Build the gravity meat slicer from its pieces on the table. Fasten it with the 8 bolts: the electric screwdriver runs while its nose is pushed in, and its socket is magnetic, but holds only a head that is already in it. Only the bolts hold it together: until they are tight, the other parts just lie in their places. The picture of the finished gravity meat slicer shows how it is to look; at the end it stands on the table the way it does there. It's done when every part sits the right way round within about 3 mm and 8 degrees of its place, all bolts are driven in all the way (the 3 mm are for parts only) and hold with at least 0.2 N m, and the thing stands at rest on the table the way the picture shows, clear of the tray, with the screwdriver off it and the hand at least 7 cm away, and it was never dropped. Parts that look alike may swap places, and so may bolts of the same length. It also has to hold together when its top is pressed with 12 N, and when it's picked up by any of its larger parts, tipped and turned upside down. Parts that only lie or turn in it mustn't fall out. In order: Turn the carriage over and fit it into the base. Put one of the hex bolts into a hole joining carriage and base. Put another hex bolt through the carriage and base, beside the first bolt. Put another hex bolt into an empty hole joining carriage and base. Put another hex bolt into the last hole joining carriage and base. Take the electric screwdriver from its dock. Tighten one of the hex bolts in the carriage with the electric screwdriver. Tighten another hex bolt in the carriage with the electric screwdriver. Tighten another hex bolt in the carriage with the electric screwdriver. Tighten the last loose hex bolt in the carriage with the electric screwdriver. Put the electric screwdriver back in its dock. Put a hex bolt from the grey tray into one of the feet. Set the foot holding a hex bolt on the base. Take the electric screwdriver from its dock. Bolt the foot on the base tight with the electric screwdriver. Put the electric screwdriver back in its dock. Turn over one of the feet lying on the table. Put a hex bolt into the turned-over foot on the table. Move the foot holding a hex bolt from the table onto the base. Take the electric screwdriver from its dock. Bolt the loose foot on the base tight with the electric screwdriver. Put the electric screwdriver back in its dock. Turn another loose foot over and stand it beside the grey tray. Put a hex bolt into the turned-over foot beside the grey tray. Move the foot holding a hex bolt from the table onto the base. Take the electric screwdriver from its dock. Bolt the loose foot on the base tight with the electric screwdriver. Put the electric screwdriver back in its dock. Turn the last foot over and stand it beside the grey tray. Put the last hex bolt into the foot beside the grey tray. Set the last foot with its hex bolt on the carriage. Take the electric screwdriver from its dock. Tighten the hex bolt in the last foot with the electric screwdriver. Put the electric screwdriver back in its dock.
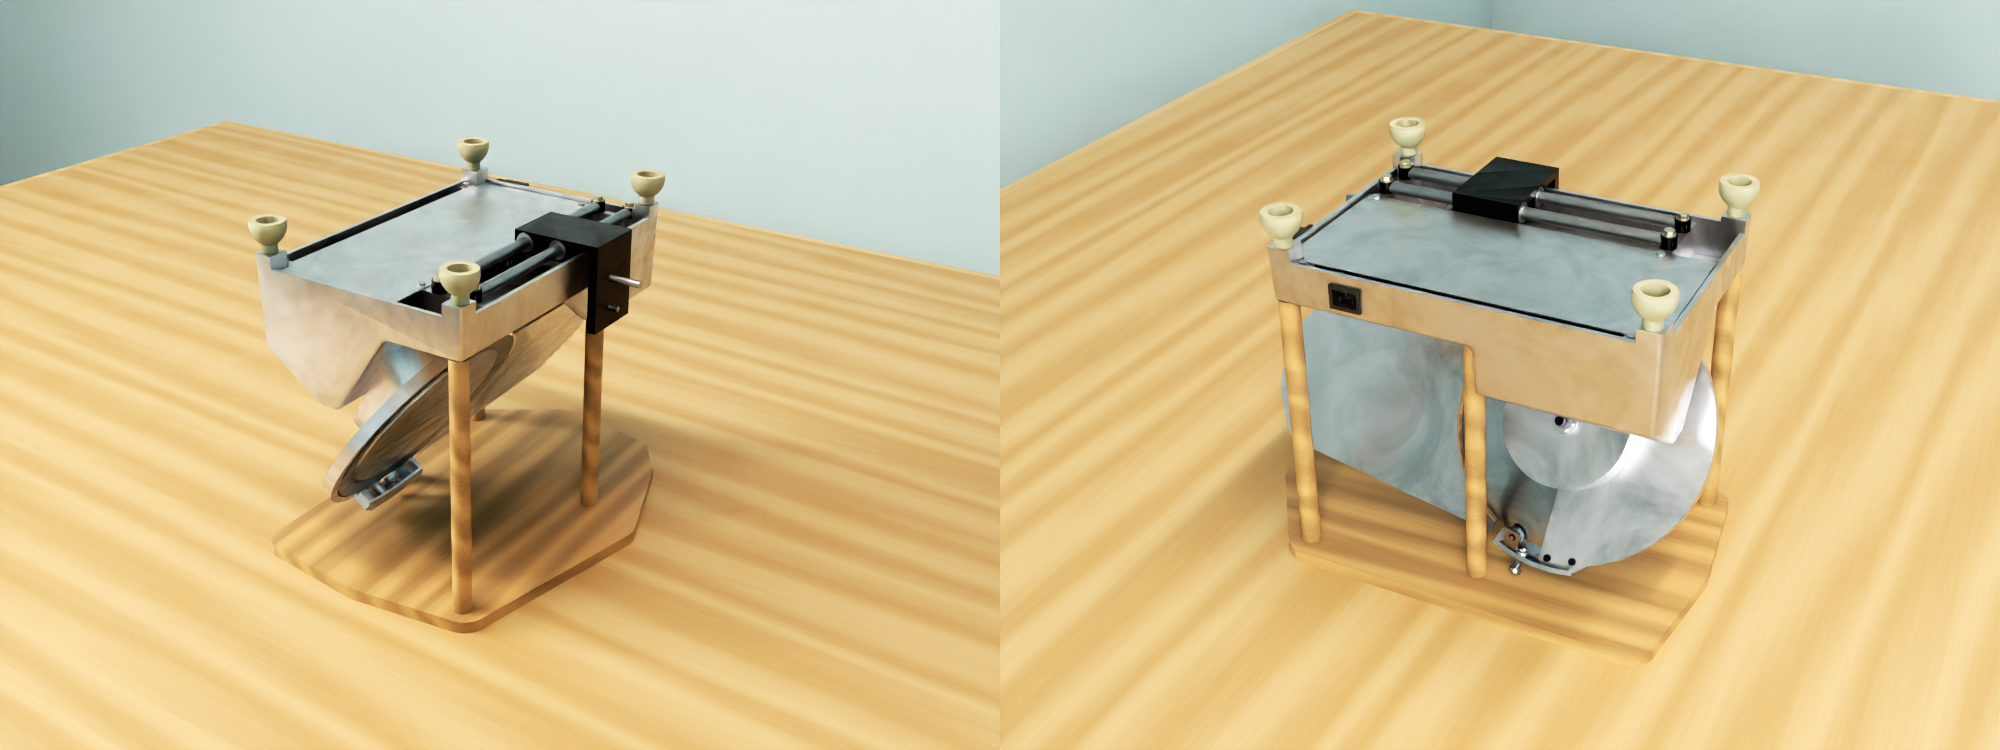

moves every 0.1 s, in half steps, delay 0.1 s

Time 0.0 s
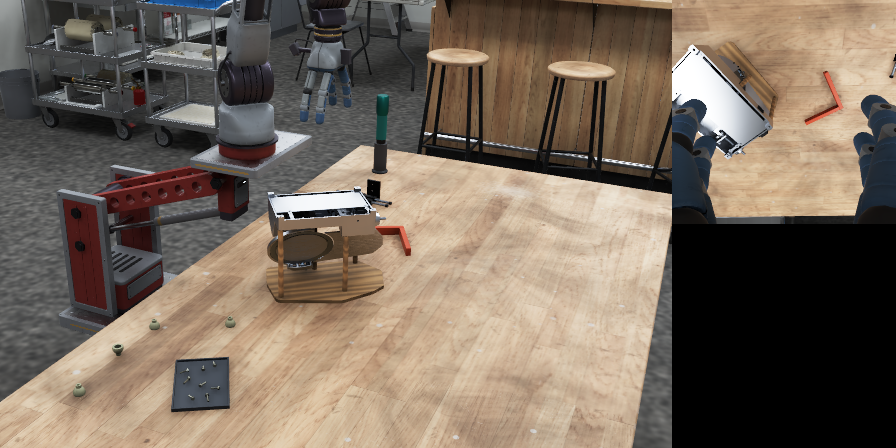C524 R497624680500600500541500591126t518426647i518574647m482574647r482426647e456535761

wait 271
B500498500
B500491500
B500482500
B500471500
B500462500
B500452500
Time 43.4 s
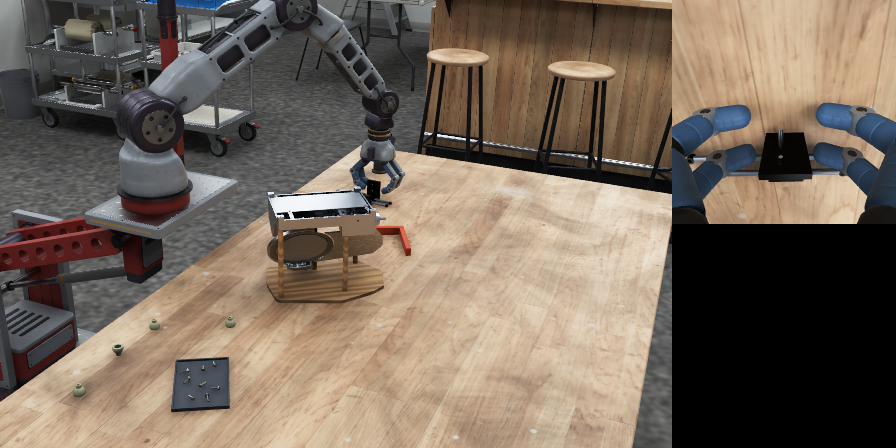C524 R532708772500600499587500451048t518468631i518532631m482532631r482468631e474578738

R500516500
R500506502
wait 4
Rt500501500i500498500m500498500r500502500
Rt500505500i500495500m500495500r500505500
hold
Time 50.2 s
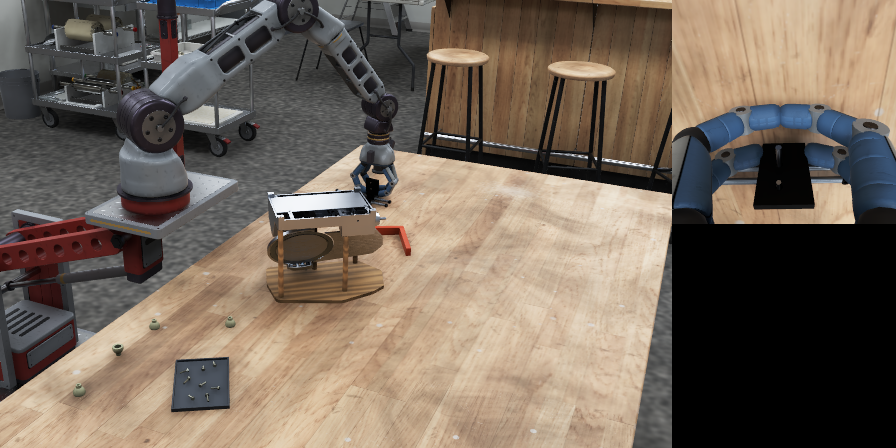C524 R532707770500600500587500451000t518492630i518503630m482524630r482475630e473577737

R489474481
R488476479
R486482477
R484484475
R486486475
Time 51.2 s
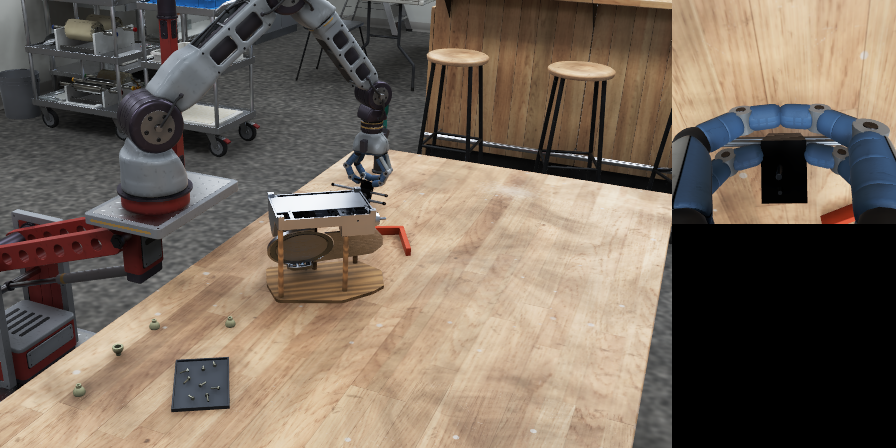C524 R527697761500600500587500451000t518492630i518503630m482524630r482475630e468566731

R502488500
hold
R500498500
hold
hold
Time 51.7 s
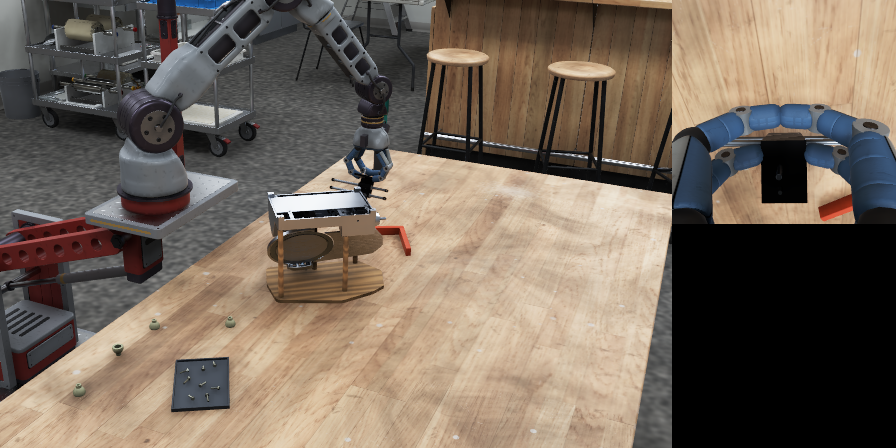C524 R527695762500600500587500451000t518492630i518503630m482524630r482475630e467565730

Rt500507495i500489493m500488495r500512495
Rt500511492i500483487m500481490r500520490
Rt500513490i500480484m500478488r500523488
Rm500478488
Rt500513491
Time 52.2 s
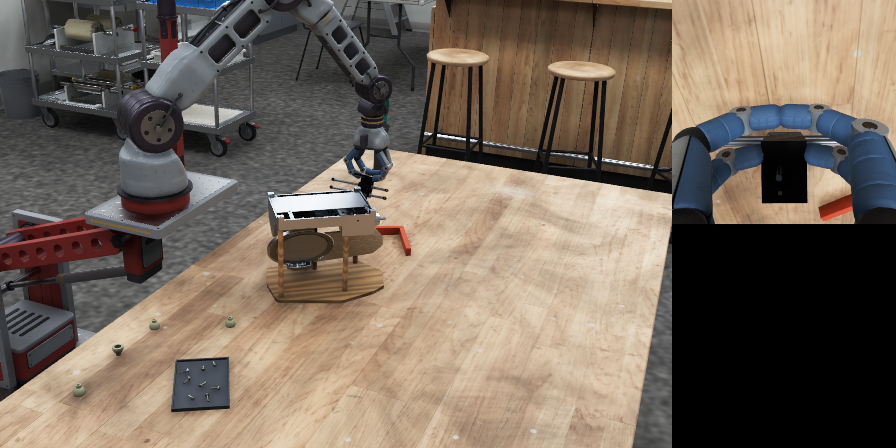C524 R527695762500600500587500451000t518493630i518503629m482523629r482476630e467565730

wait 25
R500498502500496500500
R500498502502490498500
R498496504504484496500
R496494504508478497500
R497492508512470497500
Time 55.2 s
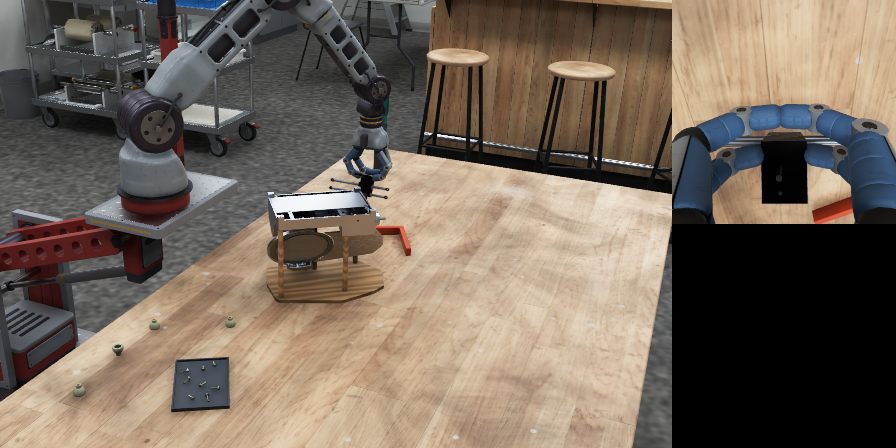C524 R526694762502600503592499460000t518493629i518503629m482523629r482476630e466564730

R497494508516464495500
R497492508521460494500
R498492506527462494500
R496492506530462496500
R498494506532464499500
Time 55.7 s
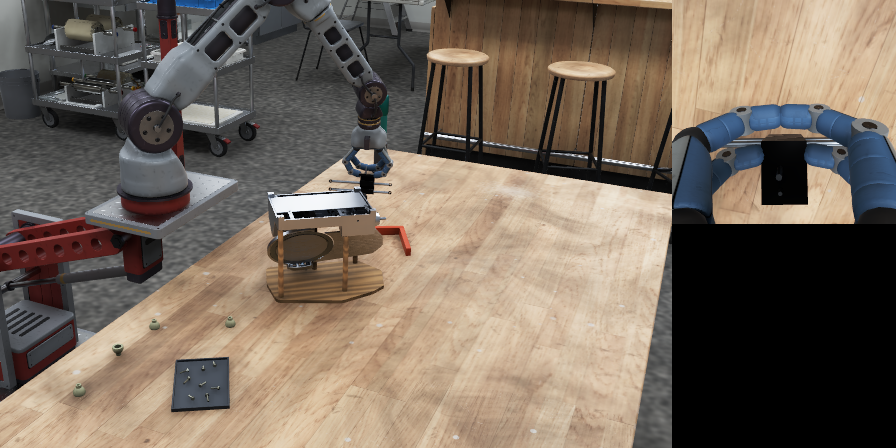C524 R526692765502597523600500491000t518493629i518503629m482523629r482476630e466562724

R498494506536466501500
R500496504538468503500
R500496502540468503500
R500496504542470505500
R500496502542472507500
